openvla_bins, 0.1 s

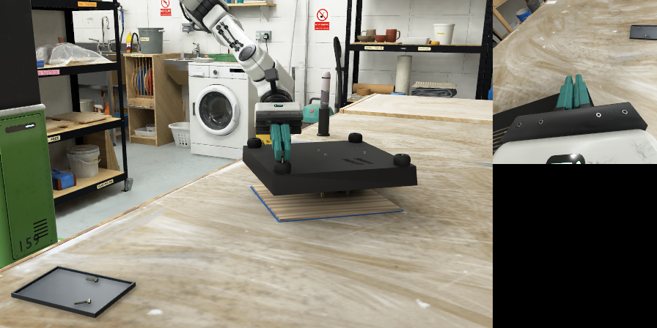R 71 -25 992, 5 72 -69, -100 2 -5, 6. Base. Camera 375, 0 -97 -26

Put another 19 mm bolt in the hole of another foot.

128 128 128 128 128 128 0 128 128 128
